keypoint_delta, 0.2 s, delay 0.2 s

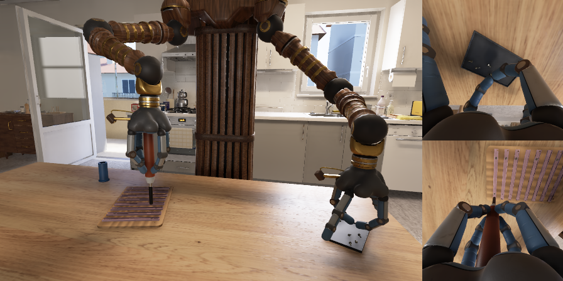R -184 224 690, -2 100 -5, 66 5 75, 22, tips 0 -20 179, 21 -1 178, 1 21 177, -21 1 177. L 419 375 627, 0 100 0, -55 0 84, 5, tips 0 12 163, 145 0 158, 0 -12 163, -146 0 157. Base. Camera 408, 0 20 98, 100 -1 0

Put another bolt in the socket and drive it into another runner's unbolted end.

R499499502511501510491499488t500530480i458500469m499461472r538499471 L500500501500500500500500500t500500500i500500500m500500499r500500500 B500500500
